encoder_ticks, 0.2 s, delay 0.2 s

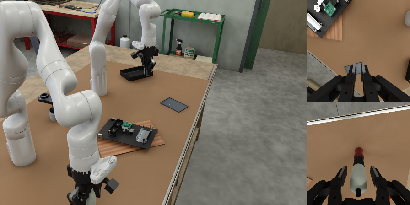R joints -20 32 9 85 -6 63 22, 524 -541 192, 2 0 -100, -13 -99 -1, 57. L joints -38 19 -63 106 19 66 98, 400 260 251, 0 0 -100, -77 64 0, 11. Camera 830 -972 829, -25 82 -51, 94 33 6
1826,2414,2148,3012,1979,2761,2298,57,1616,2264,1327,3258,2259,2799,3164,11

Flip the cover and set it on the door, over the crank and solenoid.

1827,2413,2148,3009,1980,2765,2297,57,1604,2256,1330,3267,2251,2792,3157,22
